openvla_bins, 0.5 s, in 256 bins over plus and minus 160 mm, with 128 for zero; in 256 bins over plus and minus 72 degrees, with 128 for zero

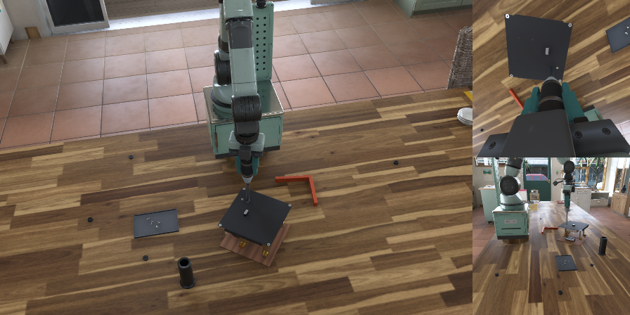R 33 32 1325, 3 72 69, -99 -9 14, 37. Camera 1213, -3 -71 -70

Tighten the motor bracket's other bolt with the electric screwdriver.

128 129 130 128 128 128 1
